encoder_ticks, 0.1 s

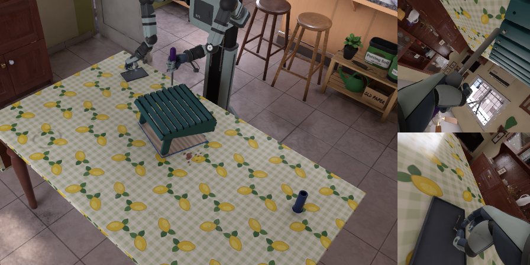R joints 104 4 22 99 51 19 52, 494 -237 17, 0 0 -100, 65 -76 0, 2, tips 15 29 90, 15 50 92, 5 36 62, -8 34 55. L joints 134 14 -5 113 -48 49 -140, 630 209 317, 94 34 -9, -34 94 7, 0, tips 30 -53 87, 17 -30 59, 5 -29 58, -8 -27 54. Torso joints 741. Base. Camera 1823 1338 1449, -58 -44 -69, -65 75 7
3231,2093,2300,3178,2630,2265,2644,2,15,29,90,15,50,92,5,36,62,-8,34,55,3574,2205,1987,3332,1500,2600,450,0,30,-53,87,17,-30,59,5,-29,58,-8,-27,54,741,0,0,2048

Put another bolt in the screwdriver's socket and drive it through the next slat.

3219,2092,2295,3165,2621,2268,2633,2,15,29,90,15,50,91,5,36,62,-8,34,55,3577,2205,1987,3334,1504,2598,454,0,29,-54,86,18,-38,48,5,-38,50,-9,-36,44,741,0,0,2048
